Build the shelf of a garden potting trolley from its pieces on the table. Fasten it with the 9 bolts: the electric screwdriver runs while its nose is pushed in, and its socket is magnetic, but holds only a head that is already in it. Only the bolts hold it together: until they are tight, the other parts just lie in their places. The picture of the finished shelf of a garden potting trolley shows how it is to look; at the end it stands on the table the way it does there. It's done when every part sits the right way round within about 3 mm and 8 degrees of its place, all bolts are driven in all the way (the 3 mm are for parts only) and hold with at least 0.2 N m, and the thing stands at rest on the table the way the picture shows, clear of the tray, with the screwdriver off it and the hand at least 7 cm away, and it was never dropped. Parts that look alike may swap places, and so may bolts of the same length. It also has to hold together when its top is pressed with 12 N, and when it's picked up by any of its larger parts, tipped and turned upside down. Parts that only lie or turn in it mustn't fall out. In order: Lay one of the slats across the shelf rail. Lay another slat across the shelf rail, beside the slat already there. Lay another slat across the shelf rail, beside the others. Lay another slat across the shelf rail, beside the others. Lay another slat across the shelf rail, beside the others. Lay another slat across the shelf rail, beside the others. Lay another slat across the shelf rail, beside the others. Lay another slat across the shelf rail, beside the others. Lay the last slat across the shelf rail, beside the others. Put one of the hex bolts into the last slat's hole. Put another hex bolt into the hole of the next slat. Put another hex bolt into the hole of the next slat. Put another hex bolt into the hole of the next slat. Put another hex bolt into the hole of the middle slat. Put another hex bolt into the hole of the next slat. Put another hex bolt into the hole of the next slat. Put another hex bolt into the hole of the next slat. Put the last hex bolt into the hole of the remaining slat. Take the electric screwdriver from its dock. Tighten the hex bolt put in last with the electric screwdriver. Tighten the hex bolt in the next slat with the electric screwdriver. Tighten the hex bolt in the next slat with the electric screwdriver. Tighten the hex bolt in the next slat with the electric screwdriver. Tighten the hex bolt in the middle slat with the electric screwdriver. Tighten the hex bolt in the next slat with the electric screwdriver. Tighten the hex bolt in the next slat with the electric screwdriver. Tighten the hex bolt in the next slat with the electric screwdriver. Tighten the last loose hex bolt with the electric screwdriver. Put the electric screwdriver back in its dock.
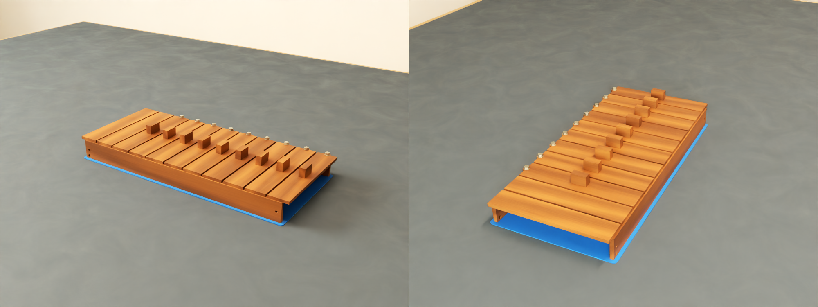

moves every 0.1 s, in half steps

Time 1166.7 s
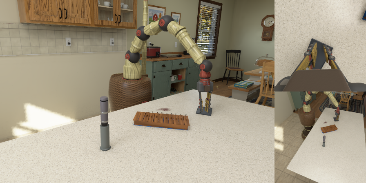C516 R615612546507600495401506489025e553476606

R495496503498436505500
R493496504498438505500
R493496504498438505500
R493498504497438504500
R495496503497436504500
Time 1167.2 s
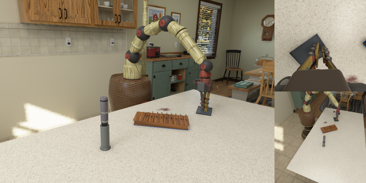C516 R614612547505600496422501438010e553476606

R495496503500436504500
R495496503500438504500
R493498504499438503500
R493498504499438503500
R493496504499436503500
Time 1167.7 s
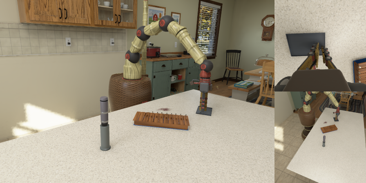C516 R614612547503600498467499406010e553476606

R495496503500436504500
R495498503502438504500
R495498503501438502500
R493498504501438502500
R493496504501454502500
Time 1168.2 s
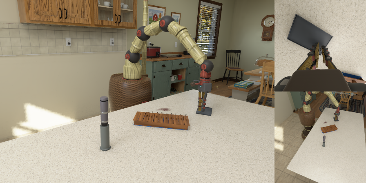C516 R613613548501600499522499402010e554477606

hold
R498498501500496500500
hold
hold
hold
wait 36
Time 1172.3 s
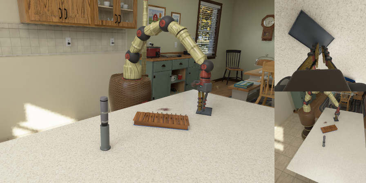C516 R613613548500600499531499405010e554477606

R496498502500496500500
R496502502500492500500
R498504501500490500500
R498506501500490500500
R498506501500490500500
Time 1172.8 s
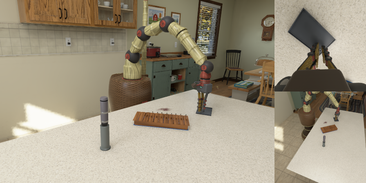C516 R613614548500600499537499407010e554478606

R498506501500490500500
R497504499500492500500
R497502499
R497500499
hold
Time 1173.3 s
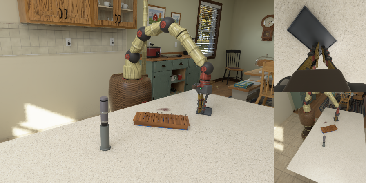C516 R613616548500600500541500409010e555479605

R498496501502500499496
hold
hold
hold
hold
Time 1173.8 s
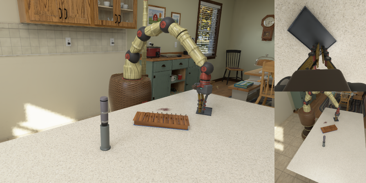C516 R613616548500600500541500409006e555479605

hold
R497496499499500498497
hold
hold
hold
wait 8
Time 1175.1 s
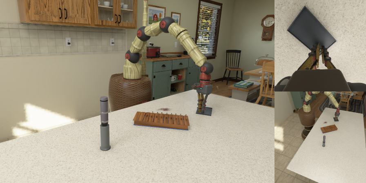C516 R613616548501600500541500409006e555479605

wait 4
R498488501
R496478502
R487458500500512500500
R470442496500528500500
R446442488500542500500
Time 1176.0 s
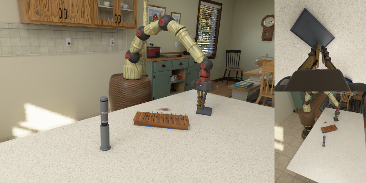C516 R611611548501600500536500407006e551474607

R422454481500552500500
R405472476501558502500
R403480473500560500500
R402490474502560499500
R401494476502560499500
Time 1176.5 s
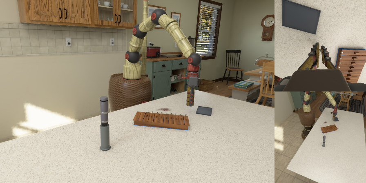C516 R589602542502600499484500401006e538465607

R401496476501560502500
R404494474501560502500
R404496474501560502500
R404496474501558502500
R405498476501558502500
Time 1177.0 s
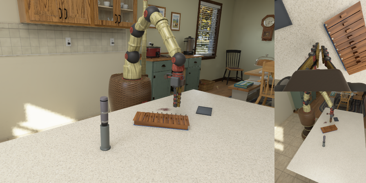C516 R564602535502600500436501423006e526462604

R407496475500560500500
R407498475498560501500
R407496475498560501500
R408500477501558502500
R409500474501558502500
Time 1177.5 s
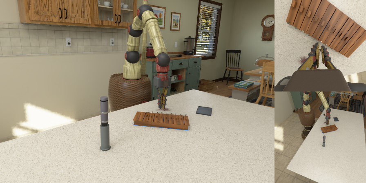C516 R540602529502600500406502466006e515461602

R412504475501558502500
R415506478500556500500
R427510483500548500500
R442514486500538500500
R464514492499526503500
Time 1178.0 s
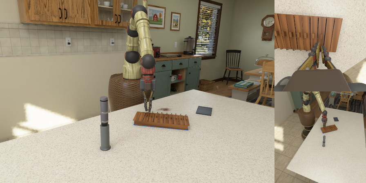C516 R520605523503600500401503510006e505462597

R483512498499516503500
R496506500498508501500
R499502503
R497502504
hold
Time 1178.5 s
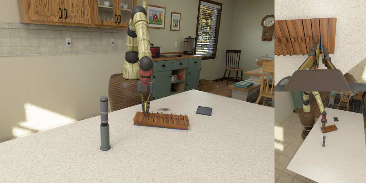C516 R518607522502600499402502518006e505464596

R499500503
hold
hold
hold
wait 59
R499500503500492500500
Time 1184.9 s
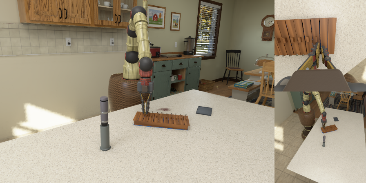C516 R518608522502600499402502517006e505464596

R502504504501484502500
R502504504501484502500
hold
hold
hold
hold
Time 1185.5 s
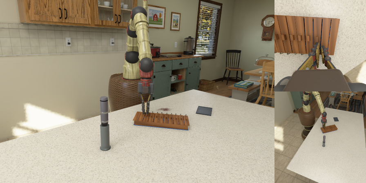C516 R518609523501600500400501509006e505465595

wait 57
R499496503500500500504
hold
hold
hold
hold
hold
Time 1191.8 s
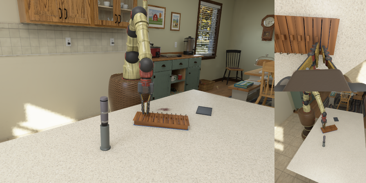C516 R518609523501600500400501509010e505465595

hold
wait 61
R501496502497498499500
R502496504497486499500
R503496505500472500500
R502496508500464500500
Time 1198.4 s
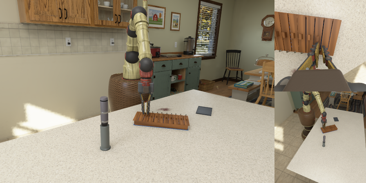C516 R518609523501600500400501499010e505464595

R501496506498464501500
R501496506498476501500
hold
R500498504
R499500503
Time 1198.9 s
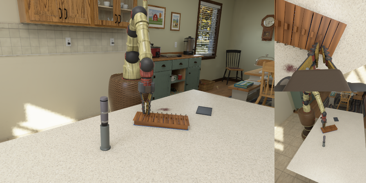C516 R519609523501600499402501482010e505464596

hold
R501500502
hold
hold
hold
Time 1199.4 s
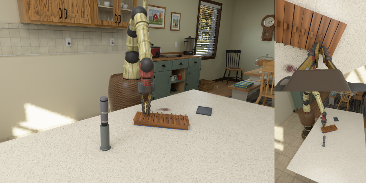C516 R518609523501600499402501482010e505464596

hold
hold
hold
hold
hold
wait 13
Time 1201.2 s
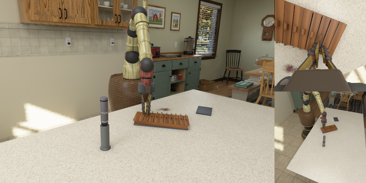C516 R518609523501600499402501482010e505464595

hold
hold
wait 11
R501500502499500498496
hold
hold
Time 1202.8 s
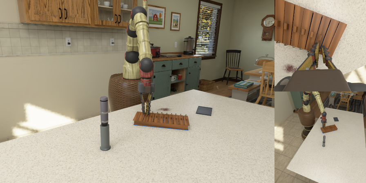C516 R518609523501600499402501482009e505464595

R501500502500500500500
hold
hold
R500498504500500500497
hold
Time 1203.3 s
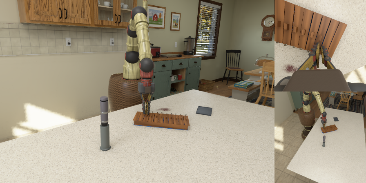C516 R519609523501600500402501482005e505465595

hold
R499498503
hold
hold
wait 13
R499492503
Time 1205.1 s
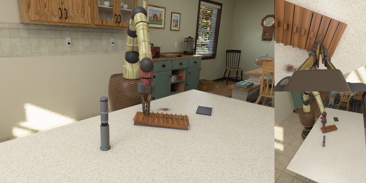C516 R519609523501600500402501482004e505465595

R499484503
R499478503
R501476502
R501478502
R502480504500504500500
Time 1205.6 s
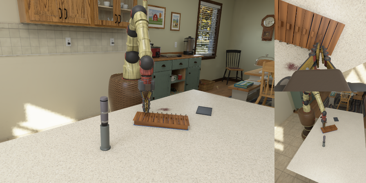C516 R518606523501600499402501482004e505462597

R507482508500516500500
R511484512501528502500
R518488516501534502500
R519494515501534502500
R513500511500532500500
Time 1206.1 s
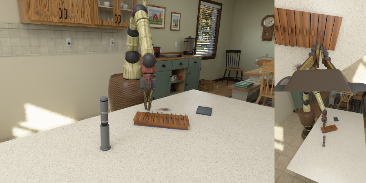C516 R522603526500600500400500504004e507461600

R507504508500528500500
R503504505500518500500
R503504505
hold
R502500504
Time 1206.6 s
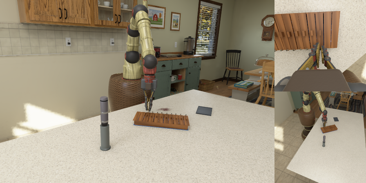C516 R523605527500600500402500518004e507461599

R502498504
hold
hold
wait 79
R500498504501500502500
R500498504504500503500
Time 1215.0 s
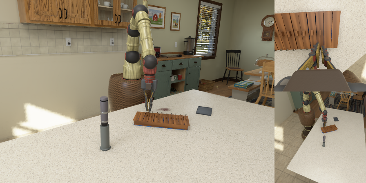C516 R523605527500600500402500518004e507461599

R501498506508500502500
R500498504510500501500
R501500506508500502500
R500500504
R500500504
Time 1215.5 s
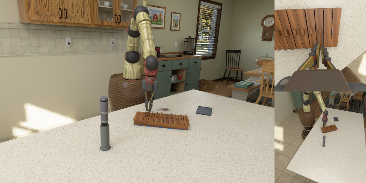C516 R523606528498600507402497518004e508463597

R499500503
R499502503
R500502500
R501502502
R501500502
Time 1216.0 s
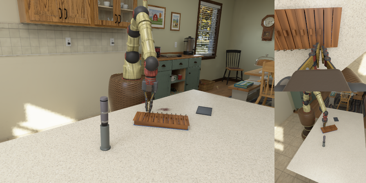C516 R523607528498600506402497518004e508464596

R499500503
hold
hold
R499498503
R497498504
R497500504
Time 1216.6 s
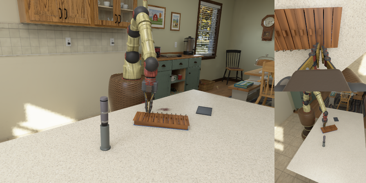C516 R523608528498600506402497518004e508464596

hold
hold
R501498502
R501500502
hold
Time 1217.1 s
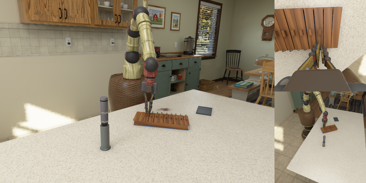C516 R522608528498600506402497518004e508465595

R499500503
R499500503
hold
R501496502
hold
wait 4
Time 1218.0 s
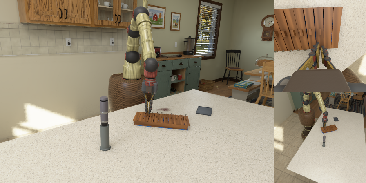C516 R523609528498600506402497518004e508465595

hold
hold
hold
hold
hold
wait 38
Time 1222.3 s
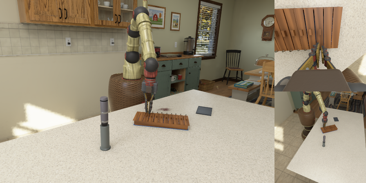C516 R523609528498600506402497518004e508465595

hold
hold
hold
hold
hold
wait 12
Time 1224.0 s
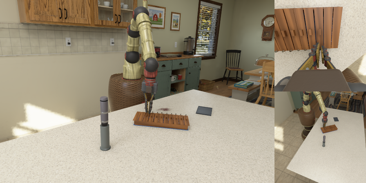C516 R523609528498600506402497518004e508465595

hold
hold
hold
hold
hold
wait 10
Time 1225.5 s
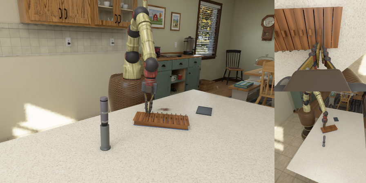C516 R523609528498600506402497518004e508465595

hold
hold
hold
hold
hold
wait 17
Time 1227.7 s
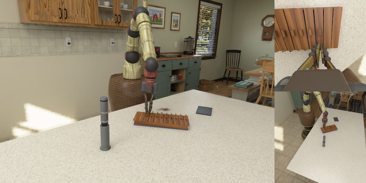C516 R523609528498600506402497518004e508465595

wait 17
R499496503500500500505
hold
hold
hold
hold
hold
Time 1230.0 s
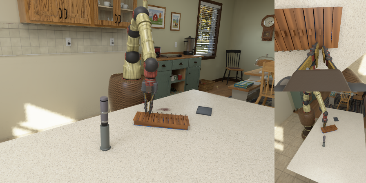C516 R522608528498600507402497518011e508465595

R499490503
R499476503
R499462503
R501454502
R502458504
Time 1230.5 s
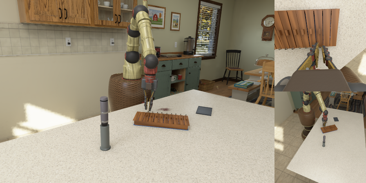C516 R522603528498600506402497518011e508462598

R502466504
R500480504
hold
hold
hold
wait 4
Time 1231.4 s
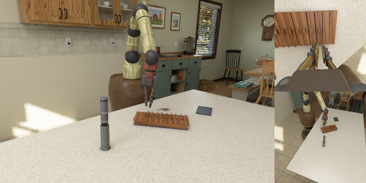C516 R522598528498600507402497518011e507460600

B500493500
B500482500
B500469500
R494498497 B499457499
B499447499
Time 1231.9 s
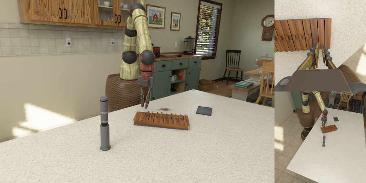C516 R514598521497600506402496518011e499460593

B500441499
B500437499
B499436499
B499438499
B500444499
